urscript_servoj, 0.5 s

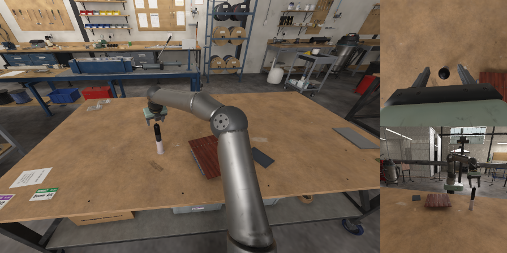R joints 5 46 51 69 -45 56 24, 698 274 997, 41 17 -90, 38 -92 0, 70. Torso joints 429. Base. Camera 19 142 1456, 80 -7 -60, -9 -100 0
servoj([0.0786, 0.7997, 0.8923, 1.2009, -0.7833, 0.9847, 0.4264])
rq_move(94)
set_torso([0.429])
set_base([0.000, 0.000, 0.0000])

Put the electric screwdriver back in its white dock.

servoj([0.0621, 0.7766, 0.9054, 1.1130, -0.7441, 1.0750, 0.3790])
set_base([0.000, 0.000, -0.0001])
